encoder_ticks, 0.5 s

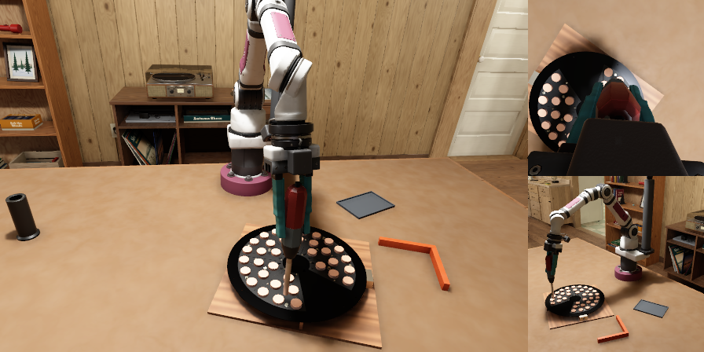R joints -1 33 83 -12 57 -26, 516 15 195, 26 4 -96, 17 -99 1, 32. Camera 951 -117 520, -88 16 -46, 16 99 4
2040,2421,2996,1907,2695,1756,32

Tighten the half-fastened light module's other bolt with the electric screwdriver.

2038,2363,3090,1920,2657,1784,20
